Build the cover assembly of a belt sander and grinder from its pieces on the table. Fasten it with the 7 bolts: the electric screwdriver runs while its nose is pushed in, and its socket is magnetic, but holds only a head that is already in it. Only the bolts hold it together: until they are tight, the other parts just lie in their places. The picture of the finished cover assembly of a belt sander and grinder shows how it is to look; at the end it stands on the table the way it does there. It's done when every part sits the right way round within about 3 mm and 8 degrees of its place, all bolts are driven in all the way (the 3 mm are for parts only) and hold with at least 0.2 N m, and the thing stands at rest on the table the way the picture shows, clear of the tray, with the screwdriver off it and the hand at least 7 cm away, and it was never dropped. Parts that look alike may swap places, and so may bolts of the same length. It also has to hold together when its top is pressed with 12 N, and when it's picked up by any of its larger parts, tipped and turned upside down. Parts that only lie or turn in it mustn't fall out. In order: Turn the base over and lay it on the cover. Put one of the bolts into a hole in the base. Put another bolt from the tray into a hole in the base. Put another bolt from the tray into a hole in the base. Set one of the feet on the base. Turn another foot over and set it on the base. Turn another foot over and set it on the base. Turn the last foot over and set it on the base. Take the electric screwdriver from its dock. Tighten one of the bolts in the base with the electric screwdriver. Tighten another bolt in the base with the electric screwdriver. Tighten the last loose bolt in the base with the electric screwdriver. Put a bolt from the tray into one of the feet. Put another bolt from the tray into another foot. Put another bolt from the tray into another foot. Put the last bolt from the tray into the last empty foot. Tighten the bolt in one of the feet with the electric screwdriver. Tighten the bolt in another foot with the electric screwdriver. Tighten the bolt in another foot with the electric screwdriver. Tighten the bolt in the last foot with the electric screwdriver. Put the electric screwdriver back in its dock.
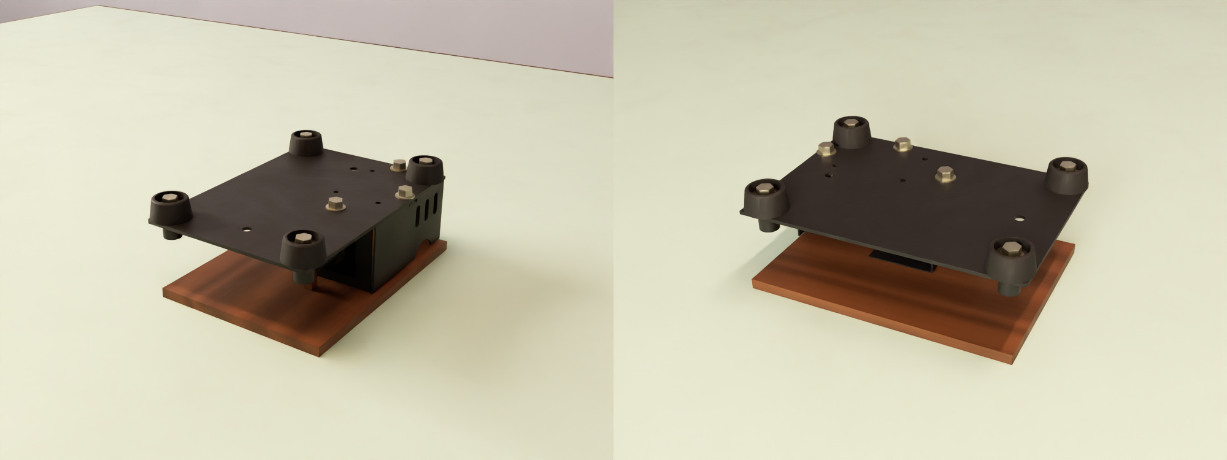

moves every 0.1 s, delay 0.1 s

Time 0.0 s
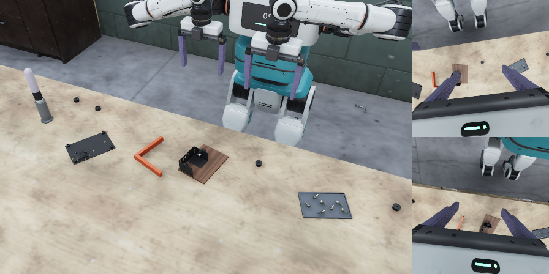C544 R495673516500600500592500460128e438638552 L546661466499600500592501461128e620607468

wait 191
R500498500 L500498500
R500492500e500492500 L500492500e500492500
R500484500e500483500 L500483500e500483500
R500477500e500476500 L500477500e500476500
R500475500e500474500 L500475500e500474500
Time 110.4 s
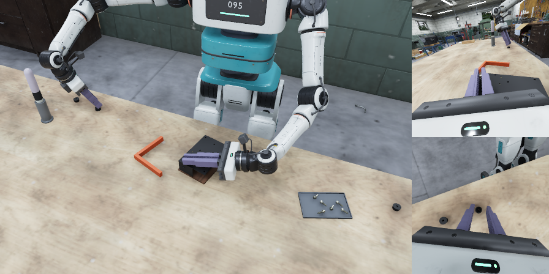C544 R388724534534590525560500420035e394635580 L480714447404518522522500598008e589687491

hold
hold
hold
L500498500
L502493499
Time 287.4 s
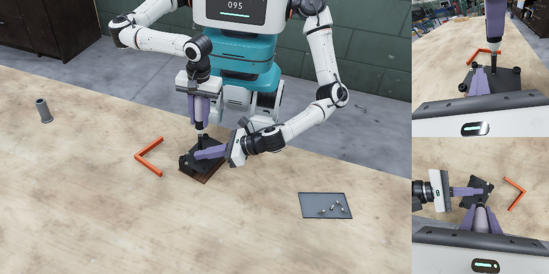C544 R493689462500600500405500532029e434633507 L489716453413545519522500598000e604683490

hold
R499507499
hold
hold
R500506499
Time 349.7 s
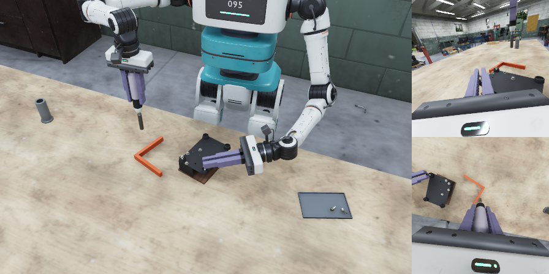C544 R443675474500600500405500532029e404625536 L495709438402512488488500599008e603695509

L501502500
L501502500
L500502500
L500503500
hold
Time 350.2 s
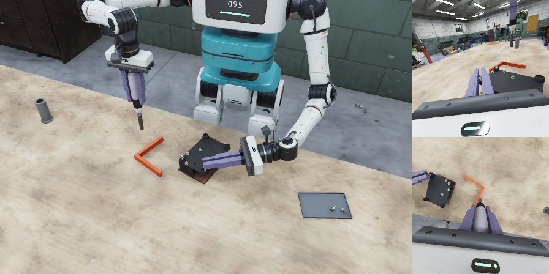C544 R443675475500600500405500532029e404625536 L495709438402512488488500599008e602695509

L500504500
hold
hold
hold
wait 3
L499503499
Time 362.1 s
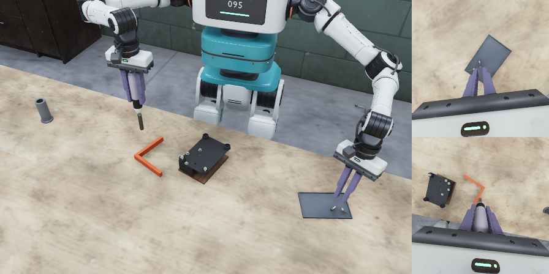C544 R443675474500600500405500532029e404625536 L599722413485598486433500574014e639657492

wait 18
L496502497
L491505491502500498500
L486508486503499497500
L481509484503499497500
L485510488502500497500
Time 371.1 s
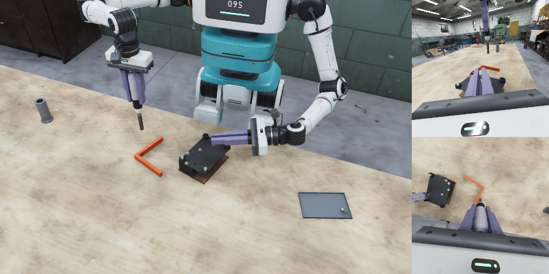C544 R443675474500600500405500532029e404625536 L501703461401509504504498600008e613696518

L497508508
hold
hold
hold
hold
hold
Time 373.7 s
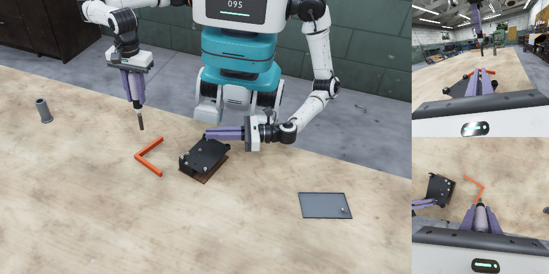C544 R443675474500600500405500532029e404625536 L497705470400505505505500600008e611698526

L498503518
L500505509
L500507503
L500506500
L500504499
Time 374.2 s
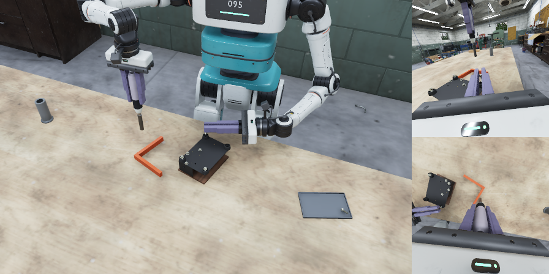C544 R443675474500600500405500532029e404625536 L496707478400505505505500600008e613699532

L500503500
L500503500
L500503500
L500503500
L500502500
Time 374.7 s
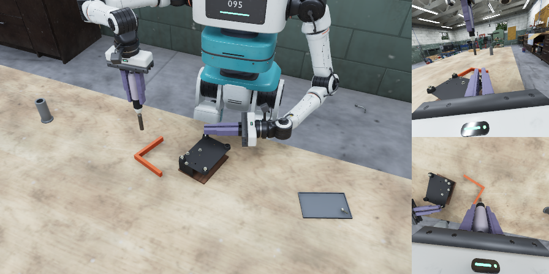C544 R443675475500600500405500532029e404625536 L496709478400505505505500600008e612699532

L500503500
hold
hold
hold
hold
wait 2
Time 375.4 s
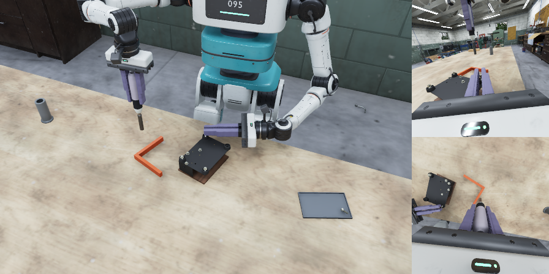C544 R443675474500600500405500532029e404625536 L496710478400505505505500600008e611699532

L501501500
L501503500
L501505500
L500506500
L500504500
hold
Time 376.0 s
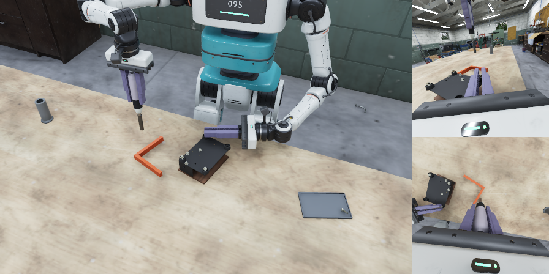C544 R443675474500600500405500532029e404625536 L496712478400505505505500600008e611699532

hold
hold
hold
hold
hold
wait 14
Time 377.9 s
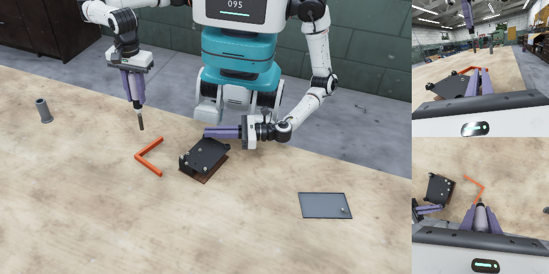C544 R443675475500600500405500532029e404625536 L496712478400505505505500600008e611699532

hold
hold
hold
hold
hold
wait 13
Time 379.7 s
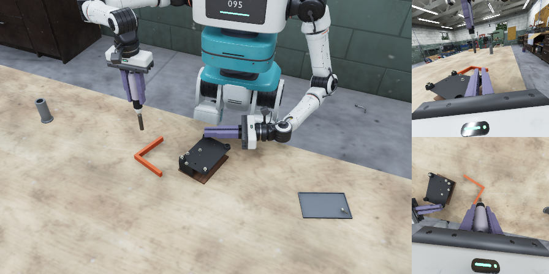C544 R443675475500600500405500532029e404625536 L496712478400505505505500600008e611699532

hold
hold
L500501500500500499514
L500501500500500499506
hold
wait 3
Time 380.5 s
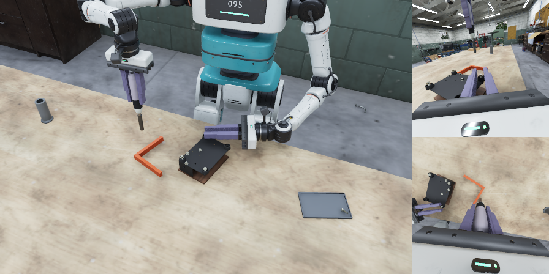C544 R443675474500600500405500532029e404625536 L496712478400506505505500600022e611699532

hold
hold
L501497500
L503490500
L510488495499500498500
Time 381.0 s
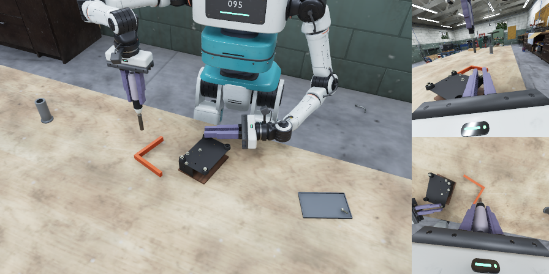C544 R443675474500600500405500532029e404625536 L496711478400506505505500600014e611699532

L520492487497500494500
L530497479495500490500
L536499474495501487500
L540501472494502485500
L543502471493502484500
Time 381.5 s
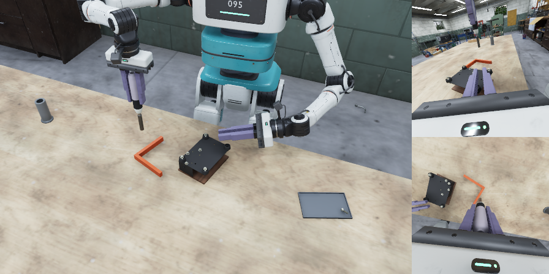C544 R443675475500600500405500532029e404625536 L511708468403523505506506600014e623693525

L543503472494502484500e522478478
L543505471494502483500
L543506470493503482500
L544507469493504482500
L545508469493504481500
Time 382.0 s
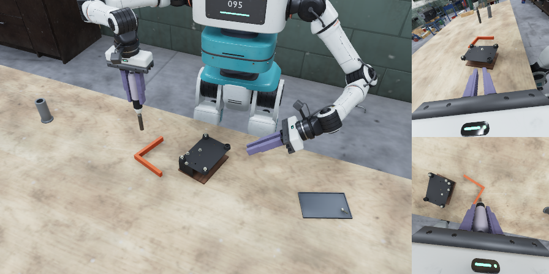C544 R443675475500600500405500532029e404625536 L534711452415553504514515598014e635680512

L545508470493504481500
L545506470494505481500
L545506471495505480500
L545505470494505480500
L544505470494506480500
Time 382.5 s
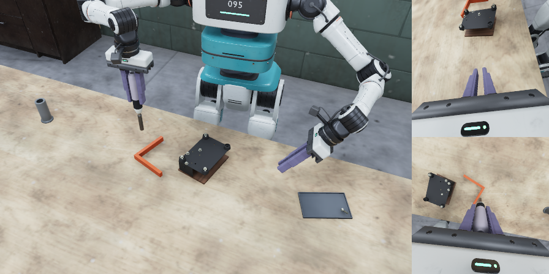C544 R443675474500600500405500532029e404625536 L559714436440580503529518594014e638668500

L545505470495506481500
L545505470496505481500
L546505470497505482500
L545505471497506483500
L545506472497506483500
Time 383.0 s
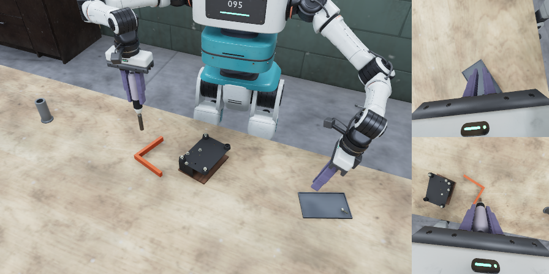C544 R443675475500600500405500532029e404625536 L581717421467594502543513589014e633660489

L544506472497506483500
L542506473498505485500
L536507475498504487500
L526509480498503490500
L513513489499502494500
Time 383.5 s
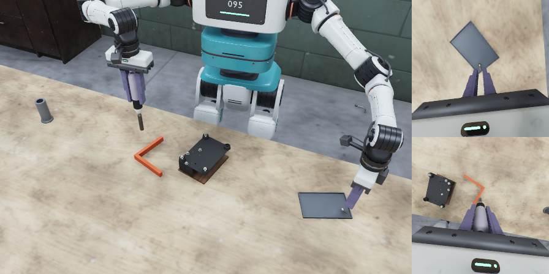C544 R443675474500600500405500532029e404625536 L606720406496600501555502584014e626654479

L504513497
hold
hold
hold
hold
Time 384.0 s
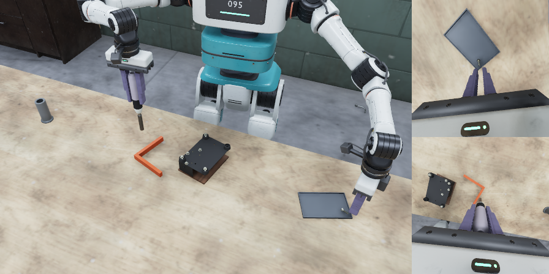C544 R443675475500600500405500532029e404625536 L608724404500600500556500583014e623654478

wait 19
L499501500
L494502504500501500500
L489504508500502500500e503508506
L484506512500503500500
L481507514500503500500
L486509510
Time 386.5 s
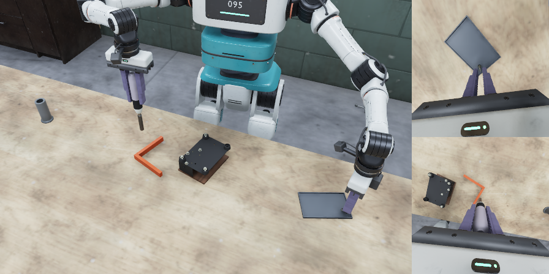C544 R443675475500600500405500532029e404625536 L603726407500600500558500581014e624657480

L493510505500501500500
L497508502
L499505501
L501503500
L501503500
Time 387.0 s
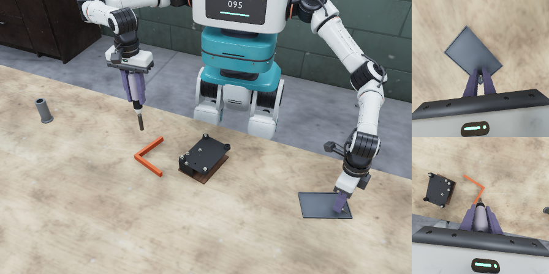C544 R443675474500600500405500532029e404625536 L599730410500600500560500580014e624659481

L500503500
L500502500
L500501500
L500501500500500500495
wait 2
L500501500500500500504
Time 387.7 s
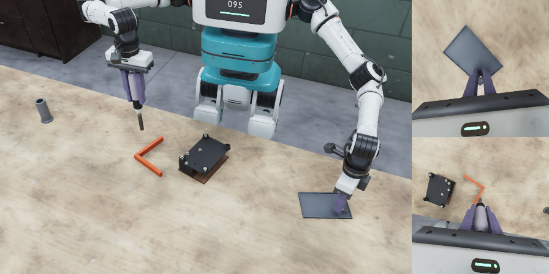C544 R443675475500600500405500532029e404625536 L599731410500600500560500580014e624659481

hold
L500501500500500500490
hold
hold
hold
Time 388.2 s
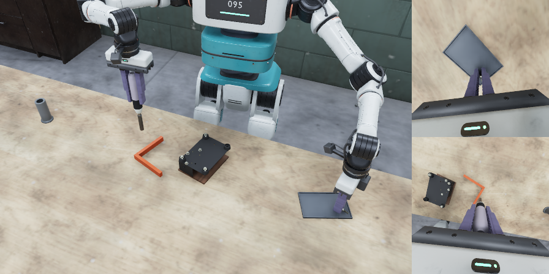C544 R443675475500600500405500532029e404625536 L599731410500600500560500580008e624659481

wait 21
L500500500
L500493500
L499485500500500501500
L489481504502500504500
L477482510505499507500
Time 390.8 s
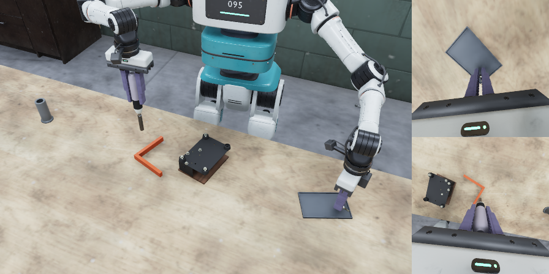C544 R443675475500600500405500532029e404625536 L599727410499600500560501580008e625658481

L464483516508499511500
L455483521510499515500
L449484523511499517500
L447486523512499518500e484510496
L448489523513499519500
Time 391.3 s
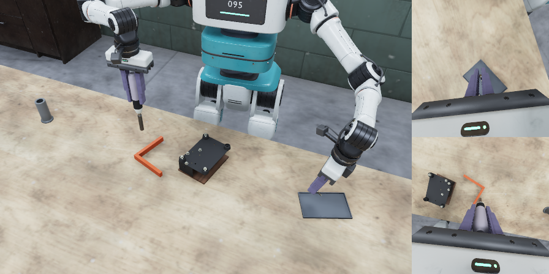C544 R443675475500600500405500532029e404625536 L576718420474595516558502582008e622659479

L448490523514500520500
L449488522514499520500
L450487522514499520500
L450487522513499520500
L449487523513499519500
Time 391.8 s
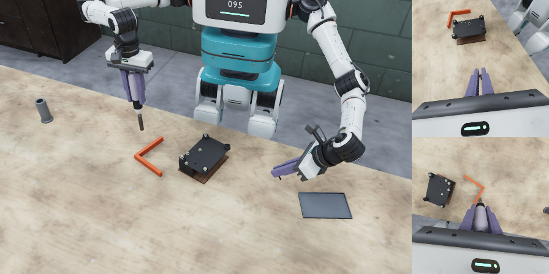C544 R443675474500600500405500532029e404625536 L548711432442573537556502583008e612665478

L450487523514499519500
L450487523513499519500
L451489523512500518500e474520509
L451491522512500517500
L455493520511499515500
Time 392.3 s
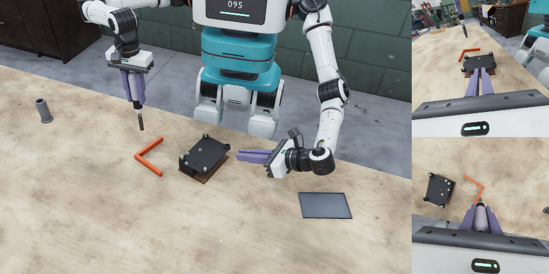C544 R443675475500600500405500532029e404625536 L521705445422538550555501584008e600674481

L462496518509499513500
L478502514506500508500
L494509511503500503500
L502508506
hold
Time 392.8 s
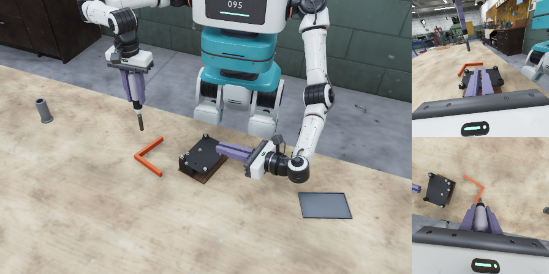C544 R443675474500600500405500532029e404625536 L508705453418519553554499584008e591680485

L501501500499500500500
hold
L500500500
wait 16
L501500501
L504500508
